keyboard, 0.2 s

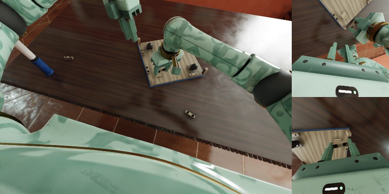R 69 458 354, -11 99 10, -90 -6 -43, 46. L -51 302 380, 20 96 -18, 72 -27 -64, 24. Base. Camera 1322, 0 90 44, 100 0 0

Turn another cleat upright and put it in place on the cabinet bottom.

R> d11 f17 w2 k4 e7 l3 x10 L> a11 r17 i7 j7
